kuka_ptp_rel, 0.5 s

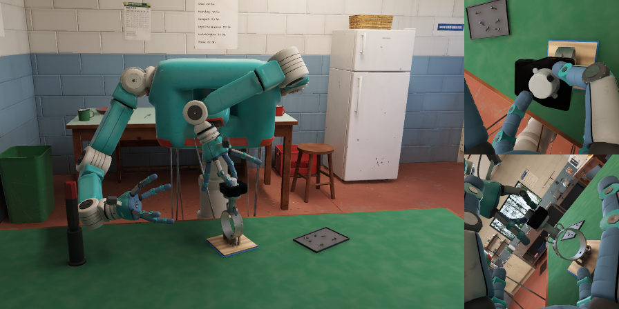R joints 14 29 -19 76 141 -69 85, 442 -164 157, 17 95 25, -13 27 -95, 126, tips 0 -73 123, 72 0 124, 0 72 123, -73 0 123. L joints 106 11 -100 86 -84 91 71, 409 31 204, 17 46 -87, 94 -35 0, 34, tips 0 24 124, 96 0 109, 0 -24 123, -92 0 112. Torso joints 478. Base. Camera 1522 -62 587, -96 8 -27, 8 100 1

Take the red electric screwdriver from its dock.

L: GRIP(126.1)
L: SET_thumb({thumb_x 0.0, thumb_y 46.6, thumb_z 0.7})
L: SET_middle({middle_x 0.0, middle_y -48.8, middle_z -0.4})
